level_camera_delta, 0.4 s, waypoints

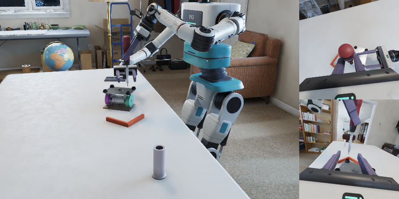R -117 416 1437, 13 8 -99, -99 0 -13, 70. L -119 290 1384, -57 82 -7, -13 0 99, 30. Base. Camera 572, 0 34 94, 100 0 0

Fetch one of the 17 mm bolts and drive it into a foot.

R501500503500499500500 L502521500500499500470 B500500500
